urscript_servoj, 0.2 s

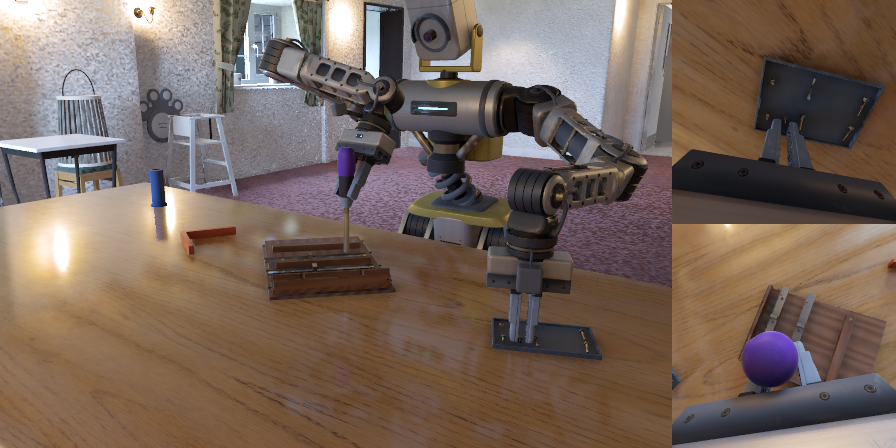R joints 112 13 -103 111 78 -85 110, 432 -10 925, 50 -10 -86, -19 -98 0, 29. L joints 65 46 -58 63 69 -93 34, 540 386 783, 1 0 -100, -39 92 -1, 10. Torso joints 313. Base. Camera 1312 636 1151, -77 -59 -26, -61 79 0
servoj([1.9529, 0.2282, -1.8042, 1.9421, 1.3538, -1.4764, 1.9219]) # right
rq_move(188) # right
servoj([1.1286, 0.8016, -1.0139, 1.0927, 1.2004, -1.6223, 0.5924]) # left
rq_move(232) # left
set_torso([0.313])
set_base([0.000, 0.000, 0.0000])

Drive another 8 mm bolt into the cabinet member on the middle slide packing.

servoj([1.9520, 0.2303, -1.8053, 1.9429, 1.3514, -1.4756, 1.9211]) # right
rq_move(255) # right
servoj([1.1241, 0.7992, -1.0145, 1.0879, 1.1985, -1.6162, 0.5901]) # left
